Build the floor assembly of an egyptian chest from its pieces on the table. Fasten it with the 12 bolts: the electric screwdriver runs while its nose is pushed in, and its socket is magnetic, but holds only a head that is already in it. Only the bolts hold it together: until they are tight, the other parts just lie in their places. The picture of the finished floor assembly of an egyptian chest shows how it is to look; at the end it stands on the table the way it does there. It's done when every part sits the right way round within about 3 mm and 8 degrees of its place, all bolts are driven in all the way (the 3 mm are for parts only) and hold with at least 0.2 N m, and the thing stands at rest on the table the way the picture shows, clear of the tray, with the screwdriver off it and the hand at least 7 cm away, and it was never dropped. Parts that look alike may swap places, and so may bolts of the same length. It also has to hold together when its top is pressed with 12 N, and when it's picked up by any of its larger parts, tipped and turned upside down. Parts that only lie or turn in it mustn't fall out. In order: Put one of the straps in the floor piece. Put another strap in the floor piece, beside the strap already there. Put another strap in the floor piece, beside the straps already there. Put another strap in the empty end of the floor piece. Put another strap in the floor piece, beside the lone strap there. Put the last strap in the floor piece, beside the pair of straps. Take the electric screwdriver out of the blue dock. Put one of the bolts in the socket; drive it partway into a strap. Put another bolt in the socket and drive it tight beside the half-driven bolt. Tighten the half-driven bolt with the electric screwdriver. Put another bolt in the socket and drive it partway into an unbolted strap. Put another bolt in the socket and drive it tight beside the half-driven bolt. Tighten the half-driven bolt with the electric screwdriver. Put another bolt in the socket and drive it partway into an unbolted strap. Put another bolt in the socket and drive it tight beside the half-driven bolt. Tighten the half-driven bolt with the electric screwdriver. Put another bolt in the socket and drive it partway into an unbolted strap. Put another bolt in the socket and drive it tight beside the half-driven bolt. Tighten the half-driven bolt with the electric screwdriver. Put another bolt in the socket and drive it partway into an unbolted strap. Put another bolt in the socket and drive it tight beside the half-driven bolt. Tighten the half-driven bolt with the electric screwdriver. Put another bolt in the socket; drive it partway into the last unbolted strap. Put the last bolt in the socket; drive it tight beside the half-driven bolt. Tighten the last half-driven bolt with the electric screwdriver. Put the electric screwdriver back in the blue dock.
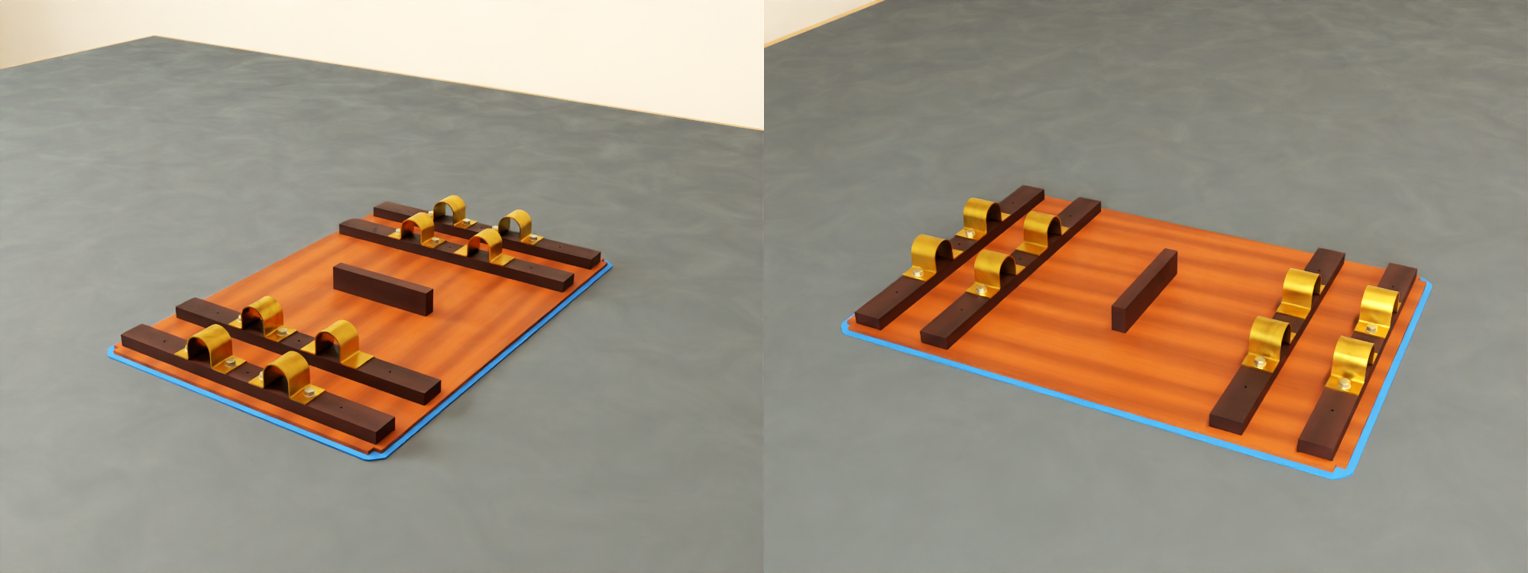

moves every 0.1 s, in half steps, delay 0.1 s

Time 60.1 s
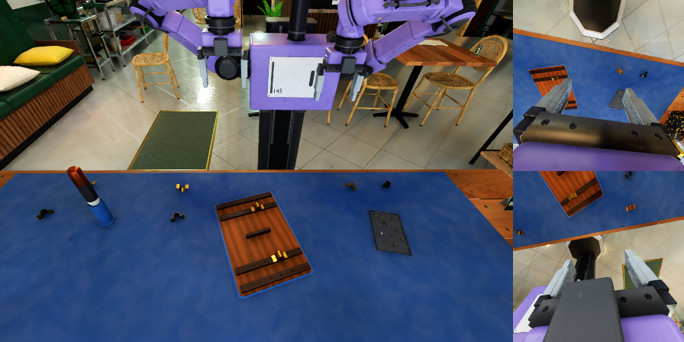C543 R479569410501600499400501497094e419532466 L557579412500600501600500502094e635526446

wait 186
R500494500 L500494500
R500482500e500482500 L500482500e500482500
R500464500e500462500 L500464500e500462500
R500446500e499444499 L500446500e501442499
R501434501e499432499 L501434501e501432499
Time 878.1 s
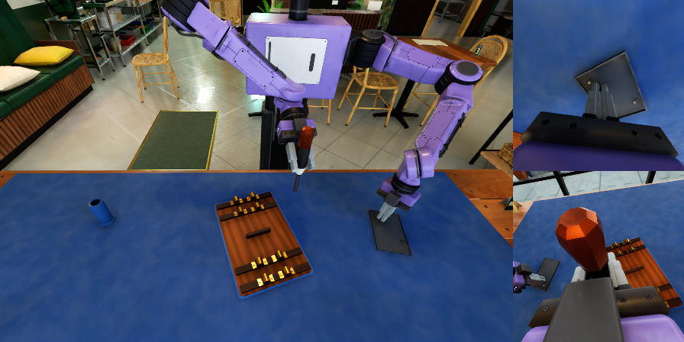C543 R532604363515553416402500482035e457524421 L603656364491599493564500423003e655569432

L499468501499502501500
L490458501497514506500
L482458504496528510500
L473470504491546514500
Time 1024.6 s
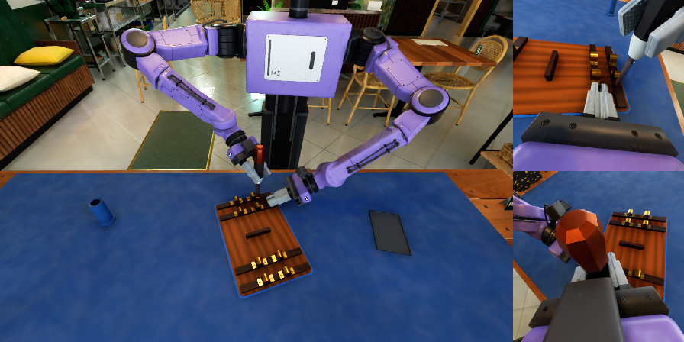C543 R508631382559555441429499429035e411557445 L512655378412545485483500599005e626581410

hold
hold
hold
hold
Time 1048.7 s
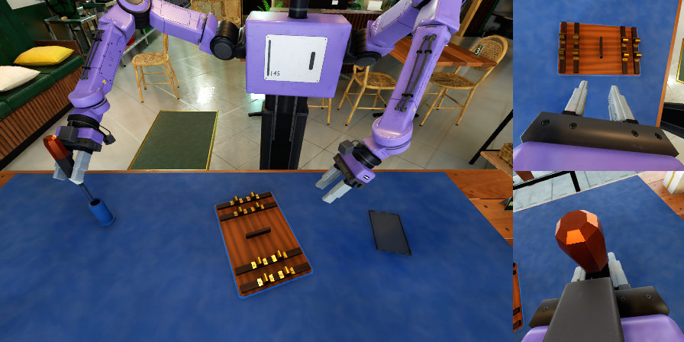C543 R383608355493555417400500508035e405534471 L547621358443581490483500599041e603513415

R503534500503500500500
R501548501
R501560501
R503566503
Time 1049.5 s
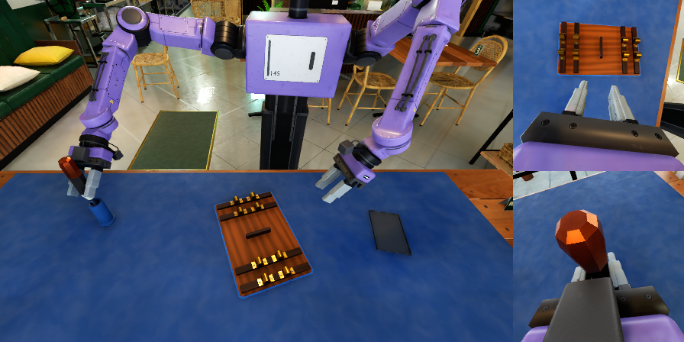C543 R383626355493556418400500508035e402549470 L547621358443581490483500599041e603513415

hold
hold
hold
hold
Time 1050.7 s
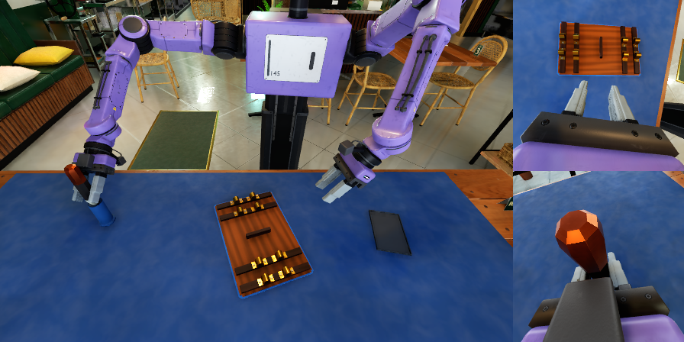C543 R383630355493556417400500508035e401553470 L547621358443581490483500599041e603513415

R501508501
R501506501
R500504500
R500496500
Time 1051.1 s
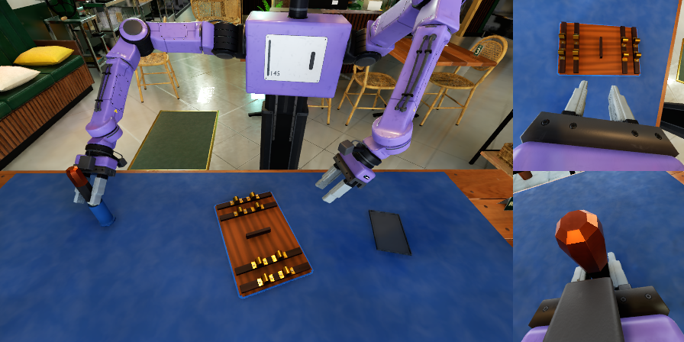C543 R383632355493556417400500508035e401555470 L547621358443581490483500599041e603513415

hold
hold
hold
hold
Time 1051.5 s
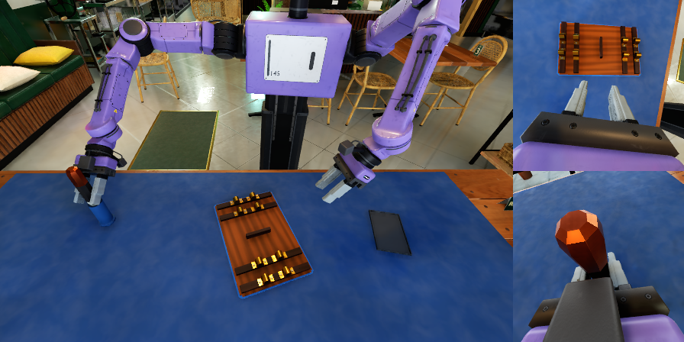C543 R383632355493556418400500508035e401554470 L547621358443581490483500599041e603513415

hold
hold
hold
R501500499500500500531
hold
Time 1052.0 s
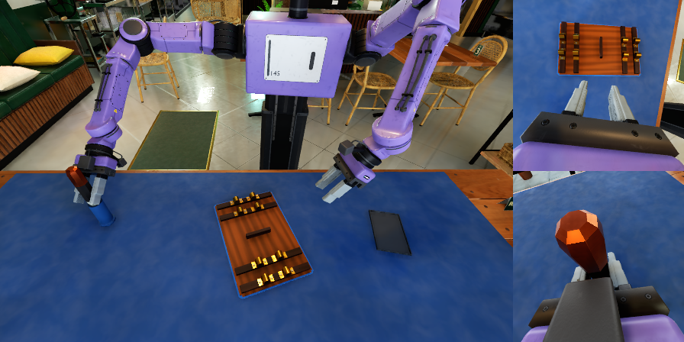C543 R383631355493556417400500508052e401554470 L547621358443581490483500599041e603513415

hold
hold
hold
hold
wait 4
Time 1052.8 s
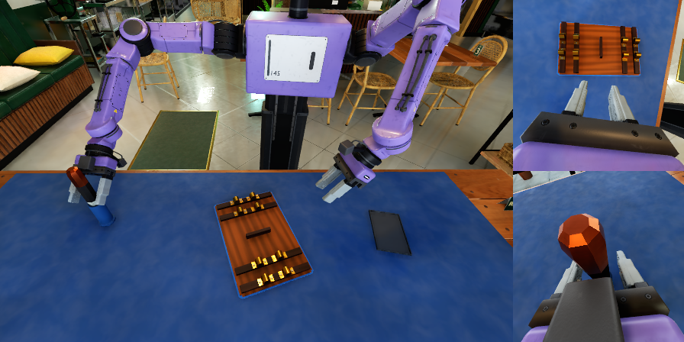C543 R383632355493556417400500508066e401554470 L547621358443581490483500599041e603513415

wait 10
Re499508507
Re499512510
R501498504e497518517
R503492511e496518530 Le500500500
R504486521
R505476531
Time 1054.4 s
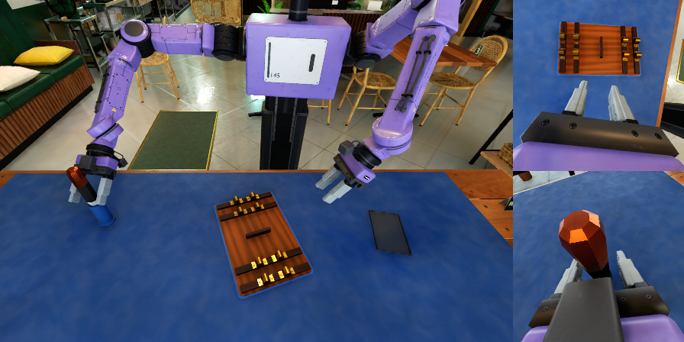C543 R383630356492555417400500509066e401556473 L547621358443581490483500599041e603513416

R507478544
R507468547
R505462551e508560591
R505460557e516562591 Le500500500
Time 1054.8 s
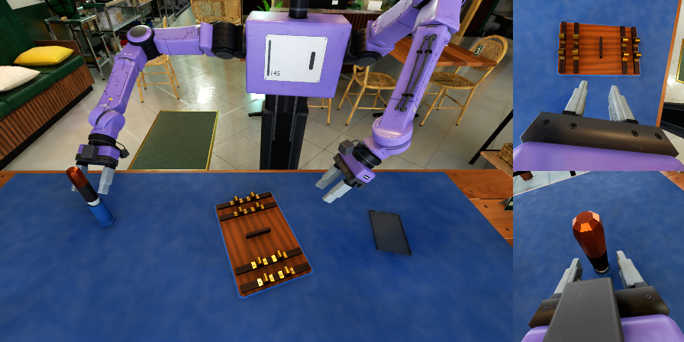C543 R384626364493556417400501509066e400564487 L547621358443581490483500599041e603514415

R502458559e520558584
R502456548e522548568 Le500494494
R501472538e521540547 Le500494492
R500480520e517530526 Le501490490
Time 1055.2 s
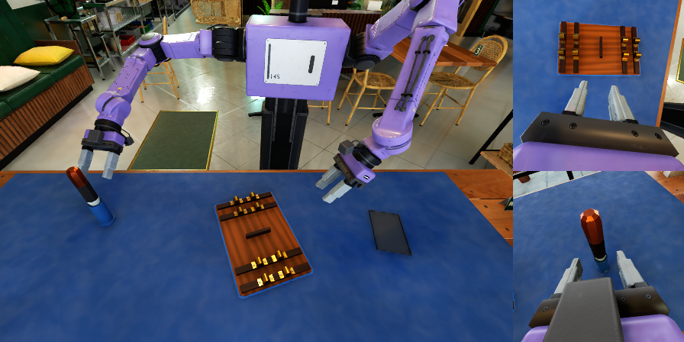C543 R385619373489555417401499512066e403570500 L547621358443581490483500599041e603514416

Re511524511 Le501494490
Re508524503 Le501494493
Re508524503 Le501494493
Re508524503 Le501494493
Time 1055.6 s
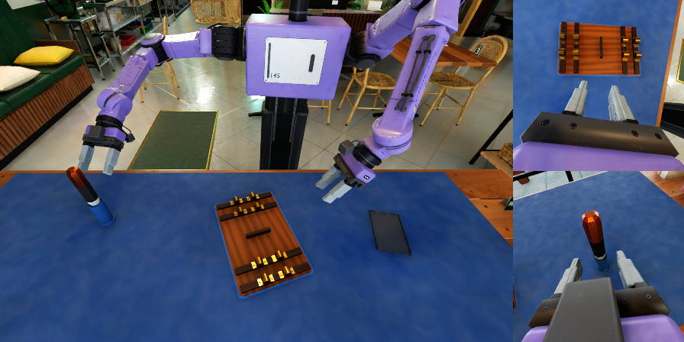C543 R385619373489555417401499512066e403571501 L547621358443581490483500599041e603514416

Re508524503 Le501494493
Re488332442
Le500500500
Re488344439
hold
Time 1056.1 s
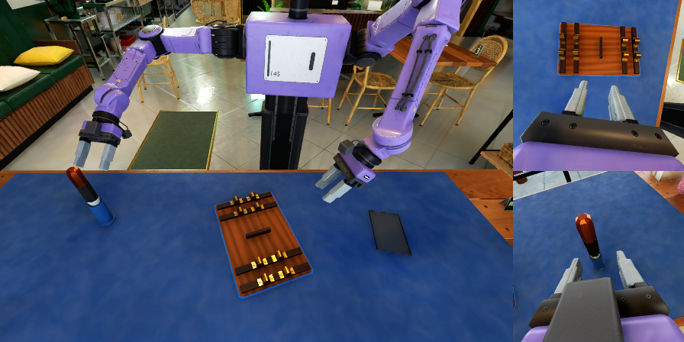C543 R380618377488556418401498513066e403561502 L547621358443581490483500599041e603514416

hold
hold
R533512476
hold
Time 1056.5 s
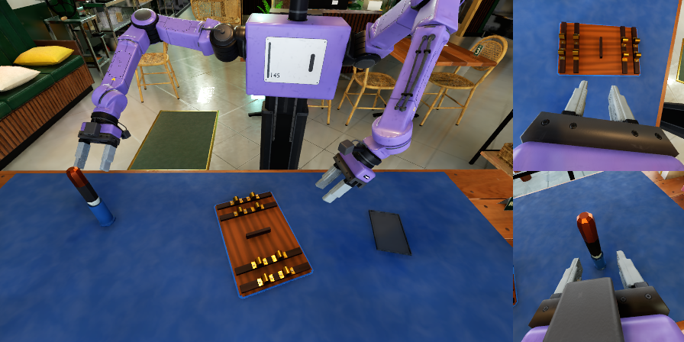C543 R384618374493556418400500509066e402550494 L547621358443581490483500599041e603514416

hold
hold
hold
hold
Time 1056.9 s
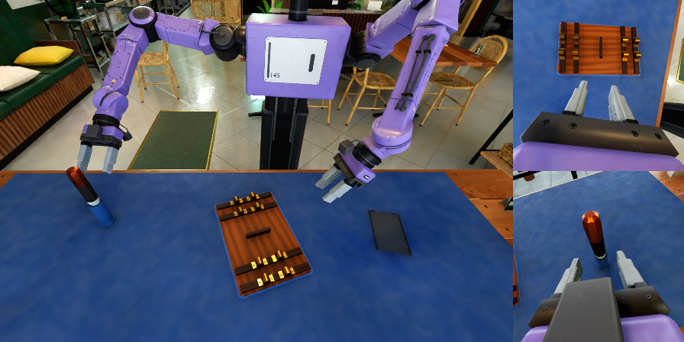C543 R385618374493556417400500508066e402549494 L547621358443581490483500599041e603514416

hold
hold
hold
hold
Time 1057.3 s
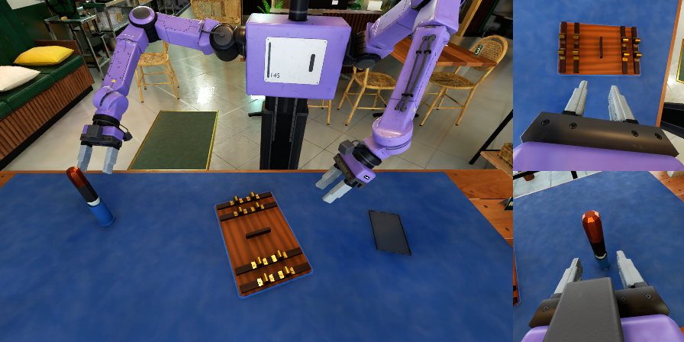C543 R385618374493556417400500508066e402549494 L547621358443581490483500599041e603514416

hold
hold
hold
hold
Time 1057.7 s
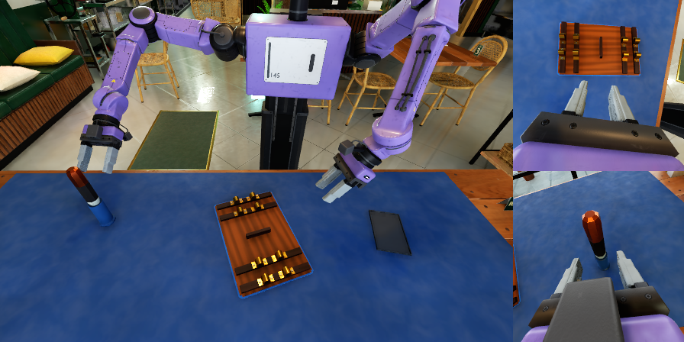C543 R385618374493556417400500508066e402549494 L547621358443581490483500599041e603514416

done
